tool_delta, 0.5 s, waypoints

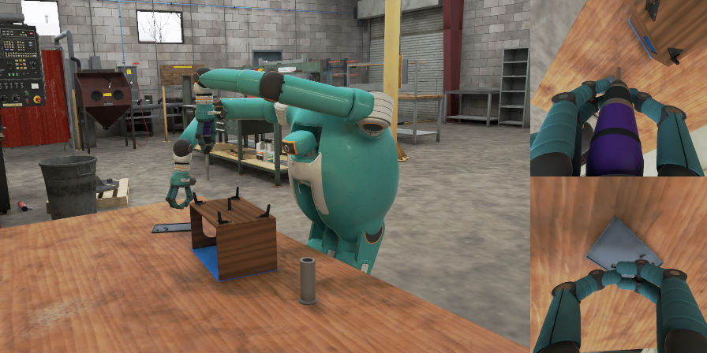R -342 485 1781, -10 99 -9, -65 -13 -75, 0, tips 0 -5 128, 12 5 130, -12 4 130. L -216 228 1675, -3 100 3, -32 1 -95, 21, tips 0 19 144, 12 -19 146, -12 -17 146. Base. Camera 1319, -1 20 98, 100 3 0

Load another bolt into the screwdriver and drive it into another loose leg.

R564503453488563561500t500501500i500499500m500498499 L500500499500500500486t500471485i500525489m500521490 B500500500
